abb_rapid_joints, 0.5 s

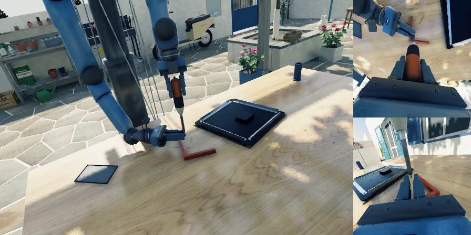R joints -16 7 38 136 -54 30, 496 35 835, 64 77 0, 77 -64 1, 13. L joints -22 14 110 0 -110 0, 508 41 1026, 22 -9 -97, 38 92 1, 38. Torso joints 776. Base. Camera 1183 -272 1342, -80 35 -49, 47 87 -16
T_ROB_R: MoveAbsJ [-15.9,7.2,38.5,135.7,-53.6,29.7], vmax, fine, tool0;
T_ROB_R: g_MoveTo 12.6;
T_ROB_L: MoveAbsJ [-22.3,14.1,109.9,-0.2,-110.1,-0.3], vmax, fine, tool0;
T_ROB_L: g_MoveTo 37.7;
Set_torso [775.6];
Set_base [0.0,0.0,0.0];

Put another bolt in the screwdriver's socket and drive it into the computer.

T_ROB_R: MoveAbsJ [-11.6,5.4,44.8,116.8,-59.3,21.0], vmax, fine, tool0;
T_ROB_R: g_MoveTo 9.7;
T_ROB_L: MoveAbsJ [-13.9,11.1,115.3,-0.4,-112.5,0.7], vmax, fine, tool0;
T_ROB_L: g_MoveTo 29.4;
Set_base [0.0,0.1,0.0];
